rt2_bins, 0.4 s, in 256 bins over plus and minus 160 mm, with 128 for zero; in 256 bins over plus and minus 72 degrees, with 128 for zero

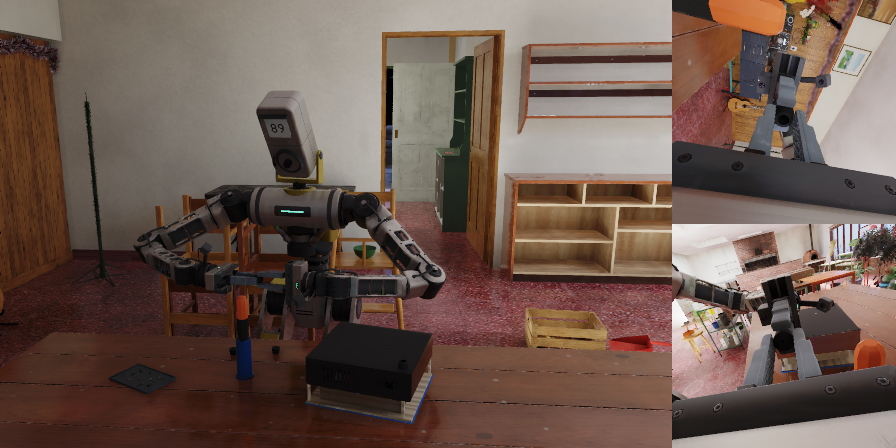R 385 -11 239, 0 100 0, 100 0 0, 22. L 385 11 240, 0 -100 1, -1 1 100, 21. Base. Camera 1738 593 702, -94 -26 -21, -27 96 -1

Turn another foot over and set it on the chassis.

0 128 128 128 128 128 128 168 128 128 128 128 128 128 220 128 128 128
